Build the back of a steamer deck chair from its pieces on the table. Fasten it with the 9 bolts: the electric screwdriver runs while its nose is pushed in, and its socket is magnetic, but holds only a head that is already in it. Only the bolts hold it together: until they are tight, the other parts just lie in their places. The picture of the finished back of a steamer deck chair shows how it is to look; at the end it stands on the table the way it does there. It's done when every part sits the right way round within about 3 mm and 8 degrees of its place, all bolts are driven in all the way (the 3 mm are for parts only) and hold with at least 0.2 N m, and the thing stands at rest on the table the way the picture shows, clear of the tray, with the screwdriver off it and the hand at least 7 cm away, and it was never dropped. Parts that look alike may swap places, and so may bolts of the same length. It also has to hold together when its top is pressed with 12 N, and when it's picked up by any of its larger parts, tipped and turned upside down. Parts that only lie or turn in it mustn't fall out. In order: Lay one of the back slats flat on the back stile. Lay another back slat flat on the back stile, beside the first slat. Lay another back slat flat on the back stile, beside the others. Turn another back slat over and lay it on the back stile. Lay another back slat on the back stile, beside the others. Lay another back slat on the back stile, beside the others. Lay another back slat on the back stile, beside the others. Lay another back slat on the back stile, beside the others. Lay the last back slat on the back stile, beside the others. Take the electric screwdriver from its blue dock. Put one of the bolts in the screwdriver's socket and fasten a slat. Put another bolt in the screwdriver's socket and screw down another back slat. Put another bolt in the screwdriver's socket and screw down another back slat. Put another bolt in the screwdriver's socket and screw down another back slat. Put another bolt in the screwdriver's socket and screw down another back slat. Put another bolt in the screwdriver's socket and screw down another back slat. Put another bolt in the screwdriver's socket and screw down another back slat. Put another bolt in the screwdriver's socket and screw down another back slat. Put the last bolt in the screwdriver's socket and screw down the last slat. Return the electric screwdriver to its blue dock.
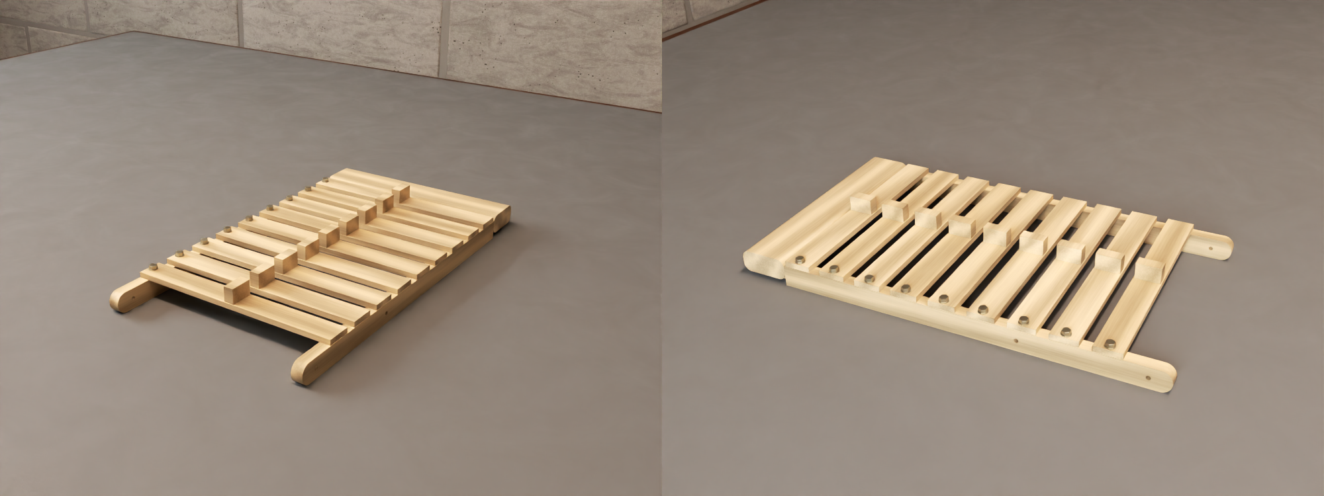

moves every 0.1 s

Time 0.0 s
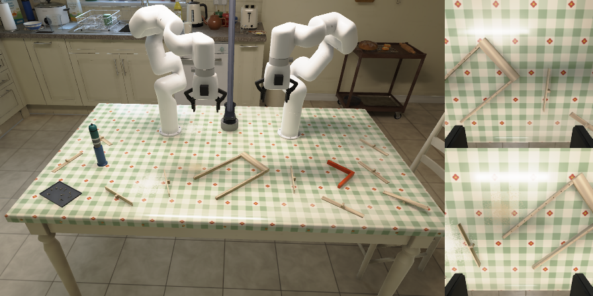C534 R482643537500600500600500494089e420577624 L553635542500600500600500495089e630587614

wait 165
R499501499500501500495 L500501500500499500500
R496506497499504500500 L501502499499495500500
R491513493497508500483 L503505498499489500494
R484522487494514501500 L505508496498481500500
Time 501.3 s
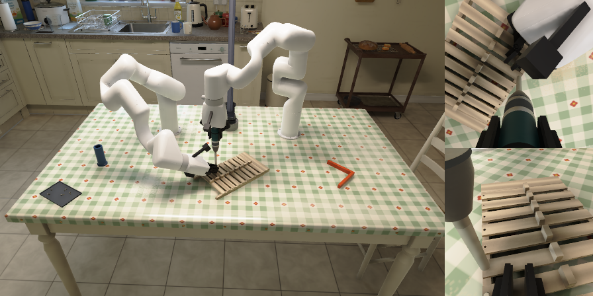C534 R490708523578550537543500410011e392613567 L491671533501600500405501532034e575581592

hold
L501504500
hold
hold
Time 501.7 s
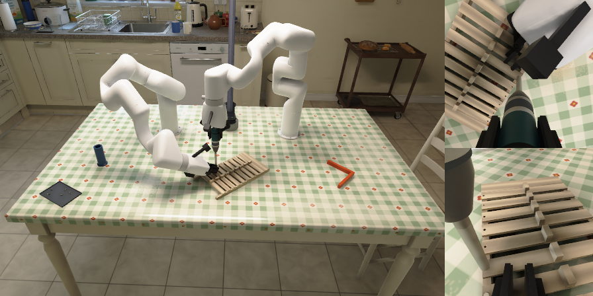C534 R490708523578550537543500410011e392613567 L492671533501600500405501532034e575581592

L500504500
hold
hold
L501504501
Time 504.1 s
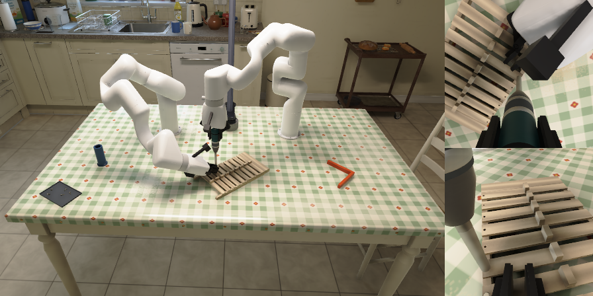C534 R490708523578550537543500410011e392613567 L491672533501600500405501532034e575581592

L501504500
hold
hold
hold
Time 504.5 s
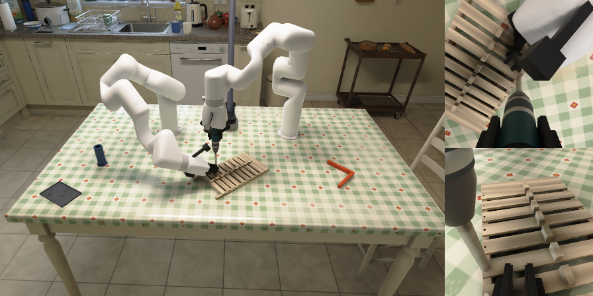C534 R490708523578550537543500410011e392613567 L492672533501600500405500531034e575581592

L500504500
L500503500
L500499500
L500495500
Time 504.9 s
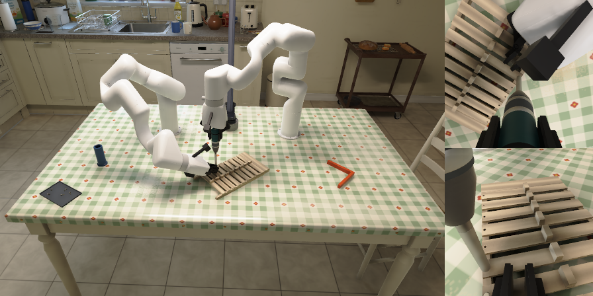C534 R490708523578550537543500410011e392613567 L492672533501600500405501532034e575581592

L500494500
L500492500
L500489500
L500489500
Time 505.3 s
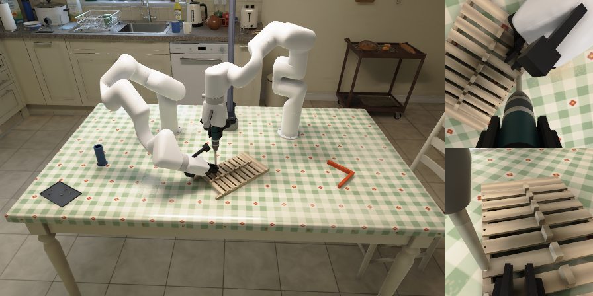C534 R490708523578550537543500410011e392613567 L492669533500600500405500532034e576581593

L500489500
R500502501 L499487499
R500498501 L499486500
R499493500 L500490500
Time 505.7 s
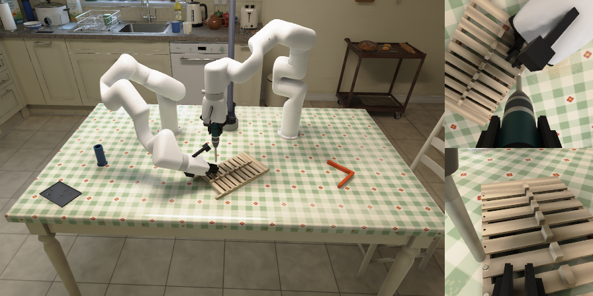C534 R490708523578550537543500410011e392612567 L492665533501600500405501532034e576580594

R498487499 L500492500
R497486498 L500496500
R498493499 L500498500
R499498500
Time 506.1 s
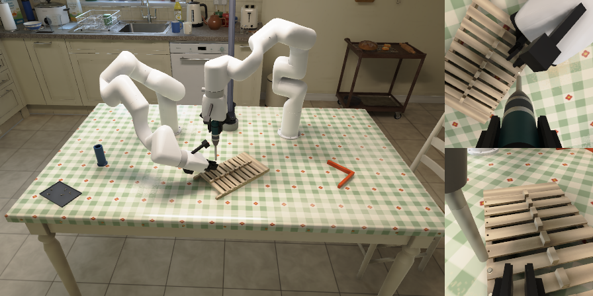C534 R490704522578550537543500409011e392610569 L492663533501600500405501532034e577580594

hold
hold
Re492507500
hold
hold
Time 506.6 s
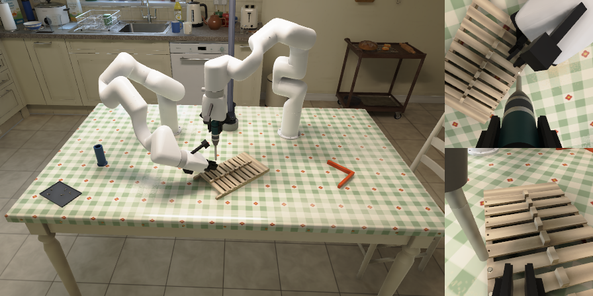C534 R489704522578550537542500409011e390611570 L492663533501600500405500532034e577580594

hold
hold
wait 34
R499499499
R495497497 L500497500
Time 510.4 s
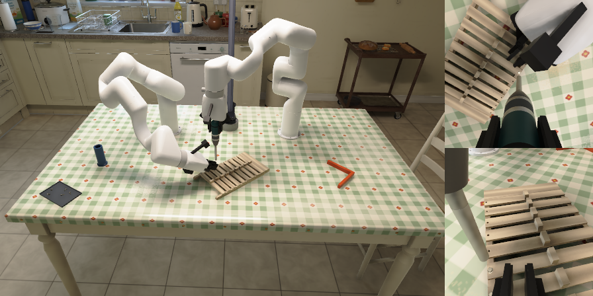C534 R489703522578550537543500410011e390611570 L492663533501600500405501532034e577580594

R488494494499500501500 L500494500
R478489491498502503500 L500489500
R468485489496504507500 L500485500
R459486488494507514500 L500482500
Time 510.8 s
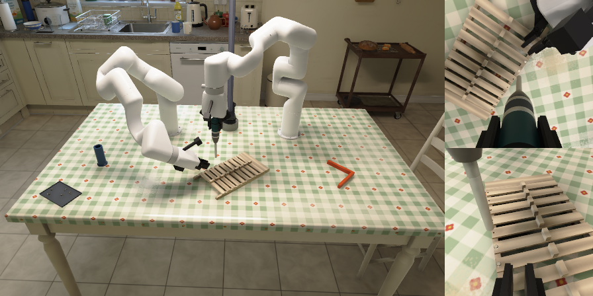C534 R478698518576558531538500408011e389606575 L492659533501600500405500532034e577580595

R454489488492510520500 L501481499
R452492488492512524500 L503482498
R449494488492514528500 L506484497
R449493488493514530500 L512488495
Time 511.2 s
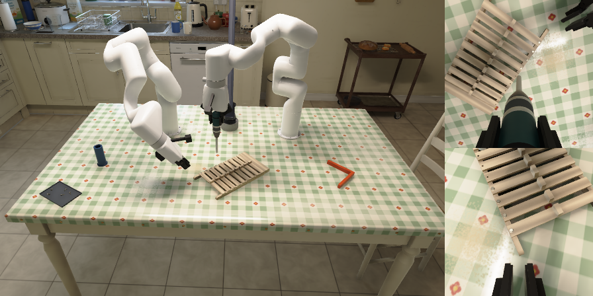C534 R457695514553584511520500402011e402587591 L493652532501600500405500532034e578580596

R449493488495515530500 L518495493
R450494488496517528500 L520503492
R455496491499519524500 L516509494500501500500
R460497491500524517500 L509510497
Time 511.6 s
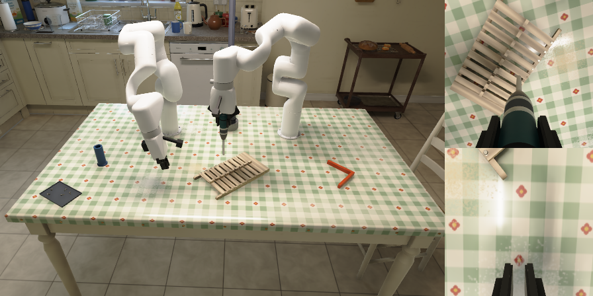C534 R436693510519598499493500400011e419580601 L501654529501600500406501533034e581579598

R464499491501529511500 L503507499
R466502492502532507500 L499503501
R469503492502534505500
R471503493501534504500
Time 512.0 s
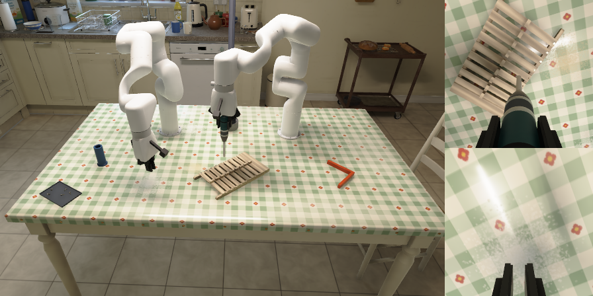C534 R422694507508600496448500415011e419580600 L501655529501600500406501533034e581579598

R473502493501534503500 L500499500
R470502493502535502500
R470504494502535502500
R470504494502535502500
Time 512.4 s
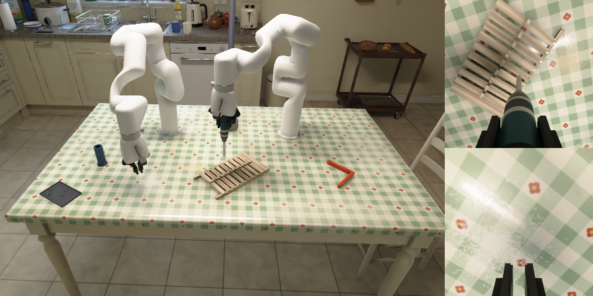C534 R410695504502600496413500451011e416581598 L501655529501600500406501533034e581579598

R471504494503535502500
R470503493503534501500
R472503494503533500500
R469502494503535500500
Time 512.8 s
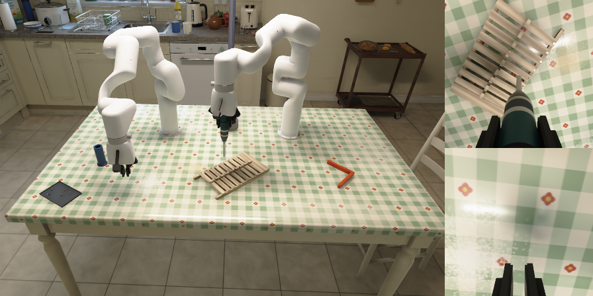C534 R397696502500600500400500500011e411583594 L501655529501600500406501533034e581579598

R470502494503534500500
R469502494503535500500e486509490
R470501494503534500500
R470502494503534499500
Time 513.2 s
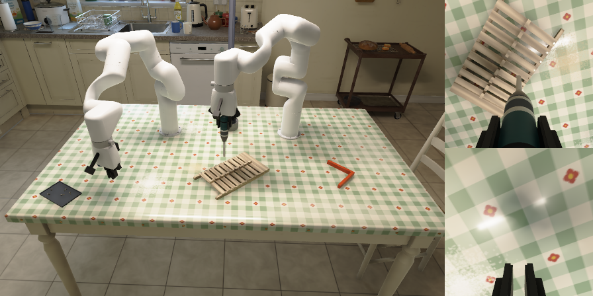C534 R384697499502600504413500550011e406587589 L501655529501600500406501533034e581579599

R471503494502534498500
R471505495502534498500
R473503494502534498500
R472503494502534498500
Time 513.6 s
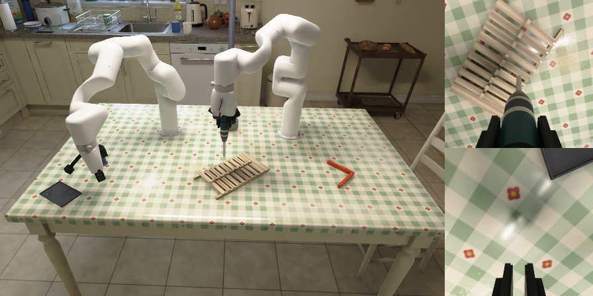C534 R372698497508600505449500586011e401591585 L501655529501600500406501533034e581579598

R470503494501534498500
R472504493501534497500
R471504493501534497504
R471503493500534497500
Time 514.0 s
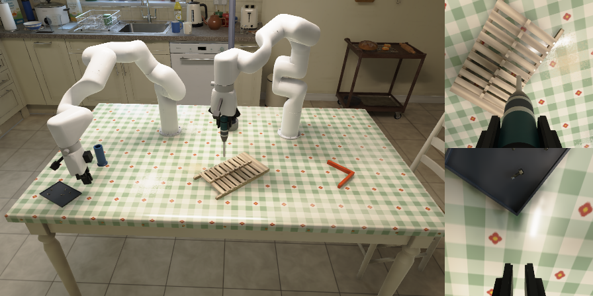C534 R359700495513599501498499600012e397596581 L501655529501600500406501533034e581579598

R471502493499534497500
R470502493499535497500e488510497
R470503494499533497500
R474505494498529496500
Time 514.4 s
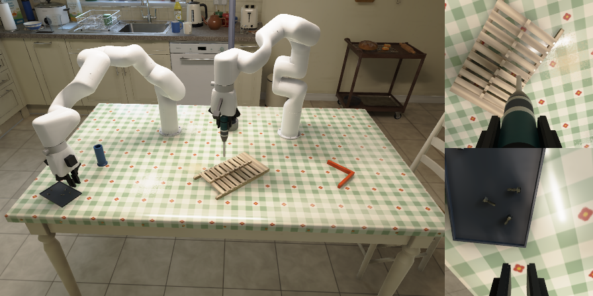C534 R347701492516598492546500589015e392600579 L501655529501600500406501533034e581579598

R479509494496524495500
R484513498495516494503
R491514499495509493503
R497512499495504494503
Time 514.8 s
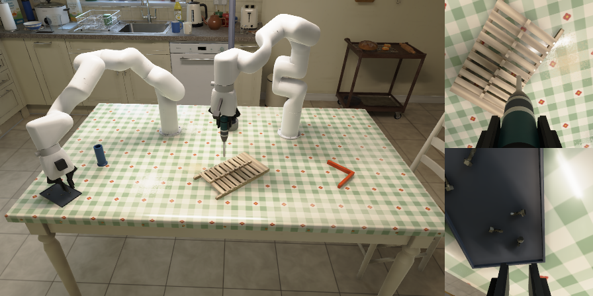C534 R341706491523596482564500577018e387604579 L501655529501600500406501533034e581579598

R499509500496501496494
R499504500
hold
hold
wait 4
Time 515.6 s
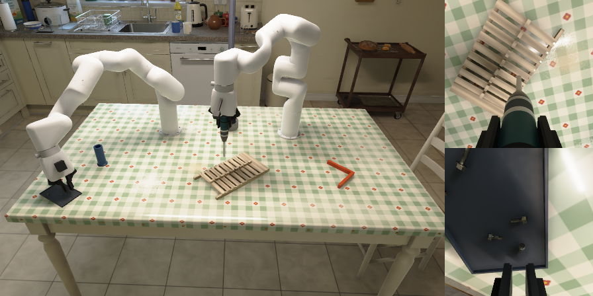C534 R341708491525595479564500577013e385605579 L501655529501600500406501533034e581579598

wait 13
R500501500500502500497
R500503500500507500500
R501505500500510500500
R501506499500511500500
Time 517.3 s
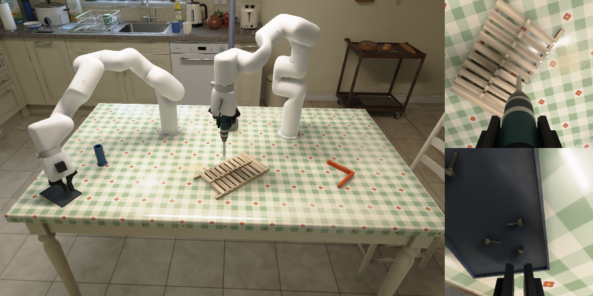C534 R341709491523595477570500571009e386605579 L501655529501600500406501533034e581579598

R500506500500511500500
R499505501500510500500
R499505501
R501504499
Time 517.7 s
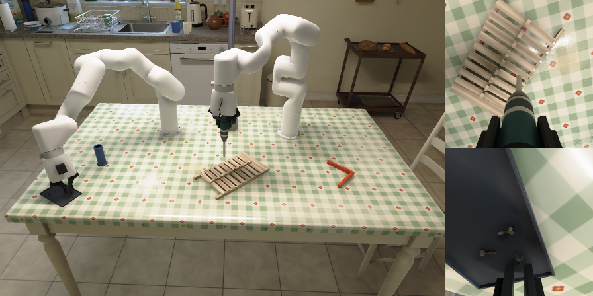C534 R340711491520595474579500561009e387604579 L501655529501600500406501533034e581579598

R501504499
R500502500
R499501500
R500502500
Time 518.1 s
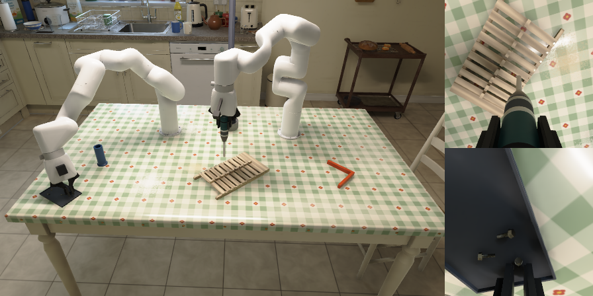C534 R341713491520595474579500562009e387605579 L501655529501600500406501533034e581579598

hold
R500501500
R500500500
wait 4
R500500500500500500495
R500500500500500500495
R500500500500500500495
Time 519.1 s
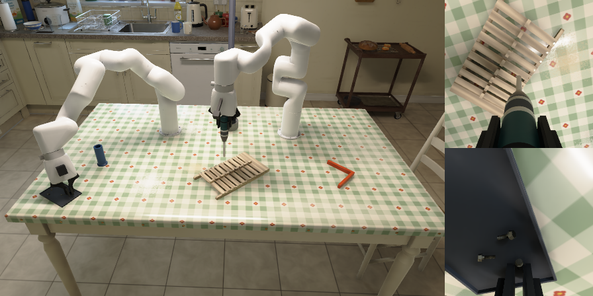C534 R341713491520595475579500562003e387605579 L501655529501600500406501533034e581579598

R500500500500500500493
hold
hold
hold
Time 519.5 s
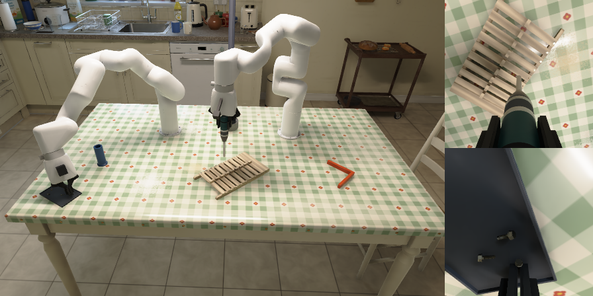C534 R341713491520595475579500562002e387605579 L501655529501600500406501533034e581579598

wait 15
R500498500
R500494500502500502500
R500488500504499503500
R503481500506497505500
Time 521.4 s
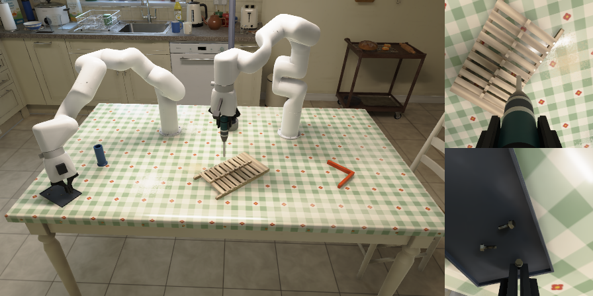C534 R341709491517596478578500562002e388604578 L501655529501600500406501533034e581579598

R506480503506492506500
R514483503505484505500
R521489506505477505500
R527492507504471504500
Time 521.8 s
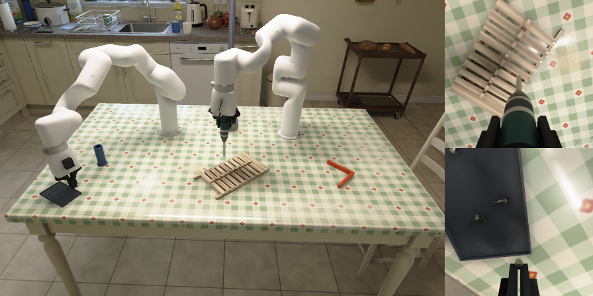C534 R348703493514598489559501581002e394599579 L501655529501600500406501533034e581579598

R530495507502467503500
R530497509502466502500
R529498509501466502500
R530496507500466503500
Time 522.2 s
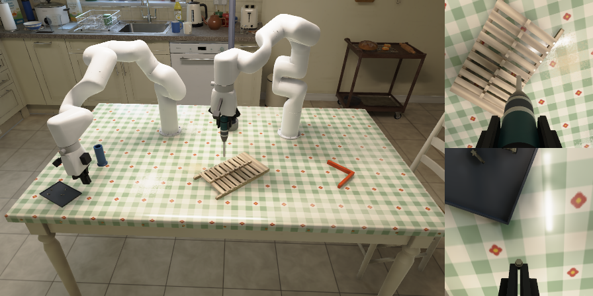C534 R360701496513599498512501599002e398595581 L501655529501600500406501533034e581579598

R531497508500465503500
R531496507500465503500
R529497507500466503500
R531497507500465502500e508491510
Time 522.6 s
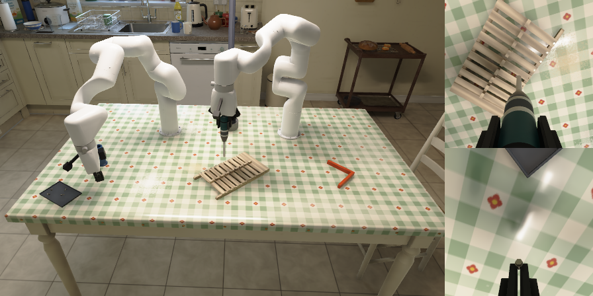C534 R374700499508600503461500592002e403591584 L501655529501600500406501533034e581579598

R531497507499466502500
R528496508499467502500
R529496507498466502500
R529496505498466502500
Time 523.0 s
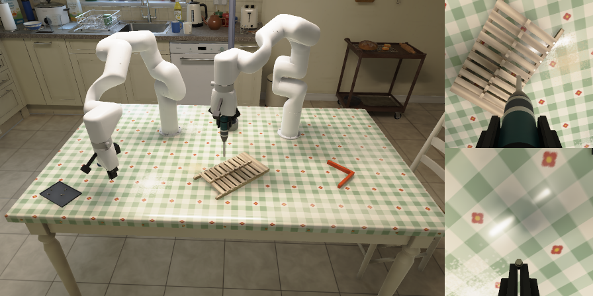C534 R386698501503600504421500561002e407587589 L501655529501600500406501533034e581579598

R529497506498466501500
R530498507497466501500
R529498508497466501500
R529497508497466500500
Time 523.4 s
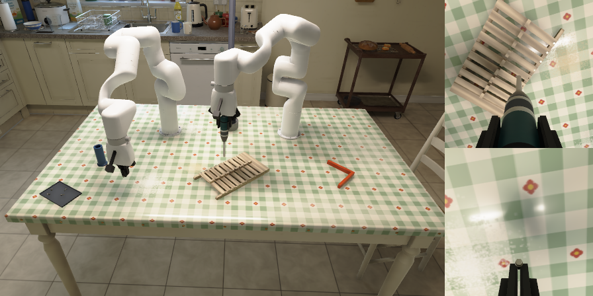C534 R399697504500600501401500514002e412583593 L501655529501600500406501533034e581579598

R530497507497465500500
R530498506497466500500
R530498505497466499500
R530497505497466498500
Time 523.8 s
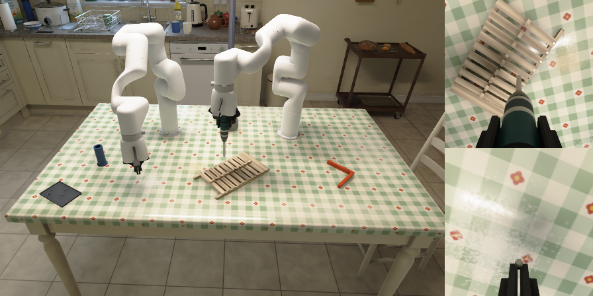C534 R412696506501600496407500464002e418581598 L501655529501600500406501533034e581579598

R530497507498466498500
R530496508498465498500
R530496507498466498500
R529497507498466498500
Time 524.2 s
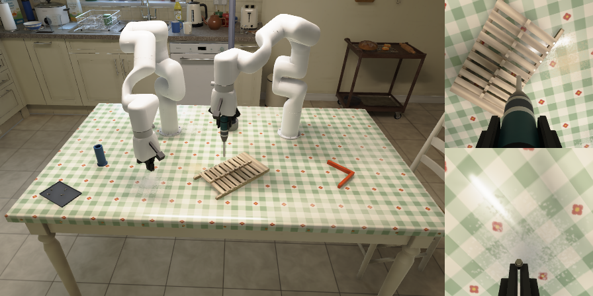C534 R425695509506600495436500423002e422579602 L501655529501600500406501533034e581579598

R531497508498465497500
R530497508499465497500
R531497507499467496500
R535496507499469493500
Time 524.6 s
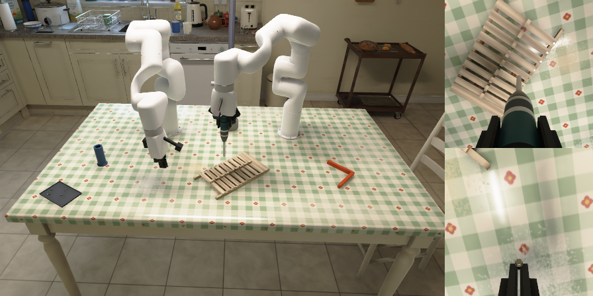C534 R438694512514599498482500402002e425578604 L501655529501600500406501533034e581579598

R540498509499472487500
R542502509500477480500e490502492
R545505511502481475500
R549506512504484471500
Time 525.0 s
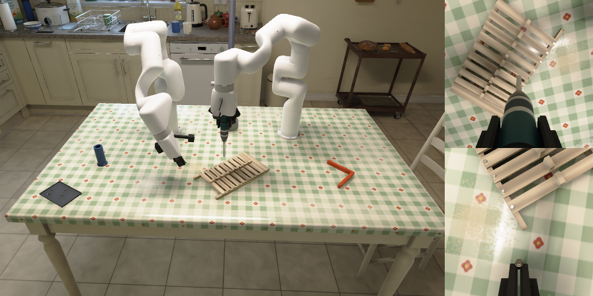C534 R457694516541591506515500401002e422579600 L501655529501600500406501533034e581579598

R551506513506486470500e458518465
R550507512509486469500
R549506512509486470500
R544507513509488475500
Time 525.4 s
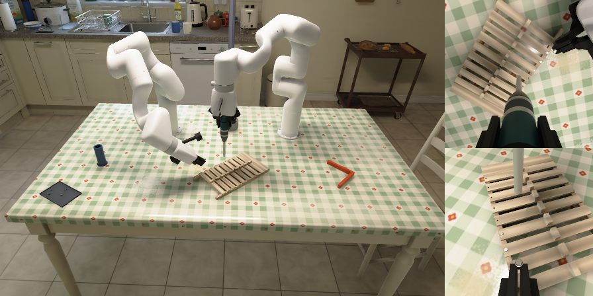C534 R479697521572564527535500406002e404590584 L501655529501600500406501533034e581579599

R539509513508491481500
R531510510505495488500
R524511509503498494500
R519510509
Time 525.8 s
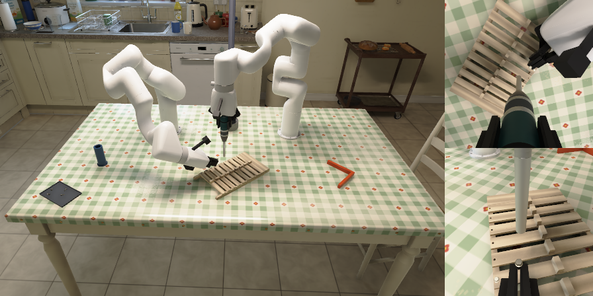C534 R491701525579550537542500409002e398603572 L501655529501600500406501533034e581579598

R514508507500500500500
R510506505
R507503503
R503501501
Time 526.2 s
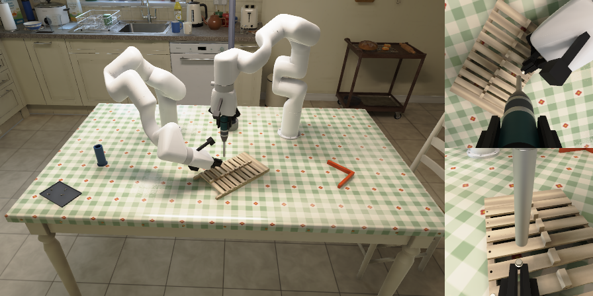C534 R495703527578550536542500409002e399604570 L501655529501600500406501533034e581579598

hold
hold
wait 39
L497501500
L494504499499500500500
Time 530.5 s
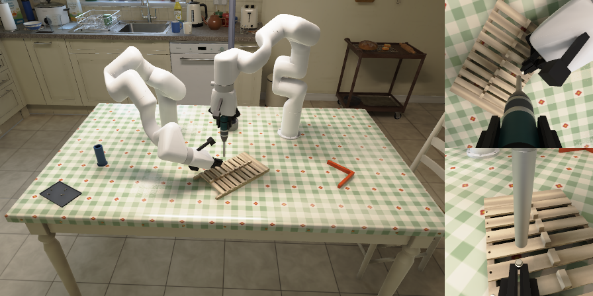C534 R495703527578550536542500409002e399604570 L501656529501600500405501533034e581579598

L493505500
L496504500
L498503499
L500504499
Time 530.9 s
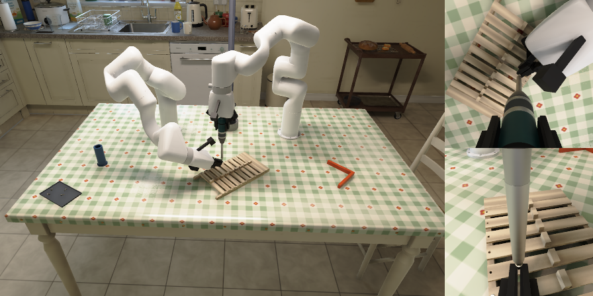C534 R495703527578550536542500409002e399604570 L499658529501600499406501533034e580579597

L500503500
L500503500
hold
R500499500
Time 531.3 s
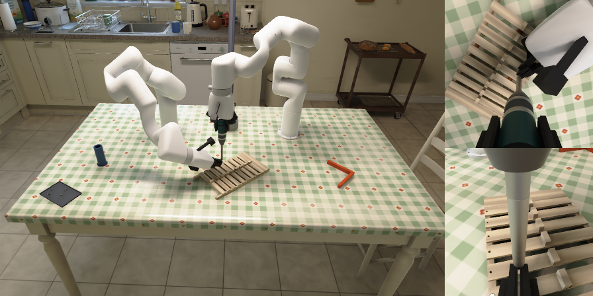C534 R495704527578550536542500409002e399604570 L499659529501600499406501533034e579579597

hold
hold
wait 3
L501500500500493500500
L501500500500475500500
